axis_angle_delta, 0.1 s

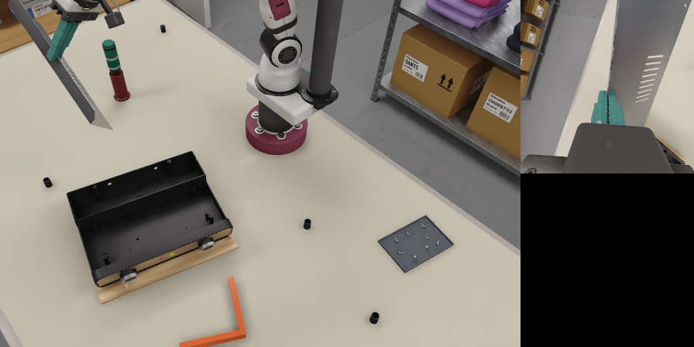R 451 -182 378, 52 -25 -81, -85 -26 -46, 0. Camera 692 695 970, -44 -48 -76, -75 66 1

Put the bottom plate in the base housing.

position: 1.2 5.2 -2.2; rotation: 0.06 0.58 0.81 12.5; gripper: 0.0
